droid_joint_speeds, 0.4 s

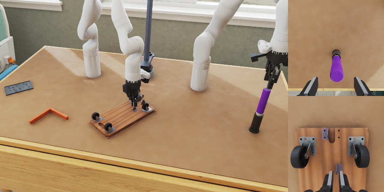R joints 43 40 -6 100 5 41 92, 378 18 64, 0 0 -100, 58 81 0, 10. L joints -70 23 -43 89 17 74 115, 384 607 279, 0 0 -100, -100 0 0, 65. Camera 1430 303 868, -80 -18 -57, -22 98 0

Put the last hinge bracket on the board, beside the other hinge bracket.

[0.10, -0.02, 0.14, -0.02, -0.13, 0.03, -0.44, 0.88, 0.00, 0.00, 0.00, 0.00, 0.00, 0.00, 0.00, 0.24]
